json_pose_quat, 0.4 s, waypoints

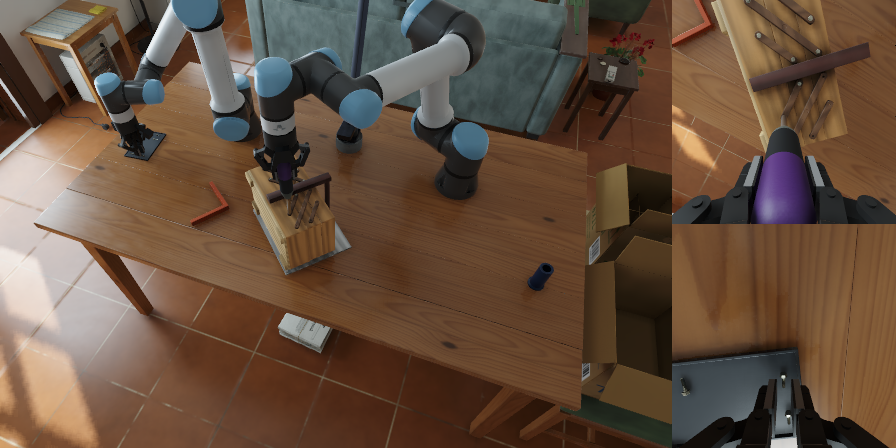R 325 -700 39, 0 0 -100, 100 -2 0, 12. L 520 -4 362, 0 0 -100, -50 86 0, 35. Camera 1204 375 1169, -57 -20 -80, -34 94 0
{"right": {"position": [0.325, -0.700, 0.039], "rotation": [0.000, -0.713, -0.701, -0.002], "gripper": 0.012}, "left": {"position": [0.520, -0.004, 0.362], "rotation": [0.001, 0.260, -0.966, 0.001], "gripper": 0.035}}

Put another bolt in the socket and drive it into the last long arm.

{"right": {"position": [0.325, -0.700, 0.031]}, "left": {"position": [0.520, -0.004, 0.356], "rotation": [0.001, 0.260, -0.966, 0.000], "gripper": 0.026}}
